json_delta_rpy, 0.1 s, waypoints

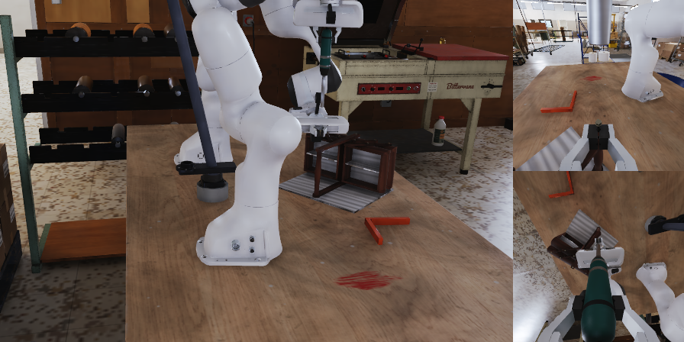R 330 -49 503, 0 0 -100, -97 26 -1, 30. L 332 -41 213, -18 -97 -14, -98 18 1, 2. Camera -231 -1581 674, 22 91 -34, 98 -22 3

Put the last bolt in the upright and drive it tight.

{"right": {"position": {"x": 0.0, "y": 0.2, "z": 0.0}, "rotation": {"roll": 0.0, "pitch": 0.0, "yaw": 0.7}, "grip": 0.00}, "left": {"position": {"x": 1.0, "y": 0.5, "z": -0.4}, "rotation": {"roll": 0.2, "pitch": -0.5, "yaw": -0.2}, "grip": 0.00}}
